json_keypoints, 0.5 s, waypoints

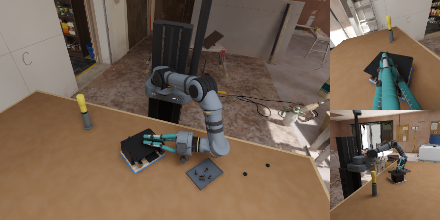R 513 58 120, 2 -98 -18, -87 -11 48, 14. Base. Camera 999 224 704, -76 -16 -63, -26 96 8
{"arm": {"points": [510.0, 175.7, 141.7, 527.7, 59.7, 111.4, 497.6, 55.9, 127.8]}, "base": [0.0, 0.0, 0.000]}

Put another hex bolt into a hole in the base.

{"arm": {"points": [509.8, 175.6, 139.0, 525.6, 59.4, 109.5, 499.7, 56.1, 123.6]}, "base": [0.0, -0.1, 0.000]}
